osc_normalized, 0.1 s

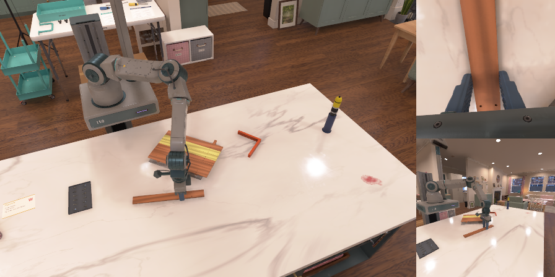R 600 181 18, 0 0 -100, -96 28 0, 35. Base. Camera 1292 34 1047, -66 26 -70, 38 92 -1

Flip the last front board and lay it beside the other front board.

[0.000, 0.004, 0.069, 0.000, 0.000, 0.000, 0.45, 0.000, 0.000, 0.000]
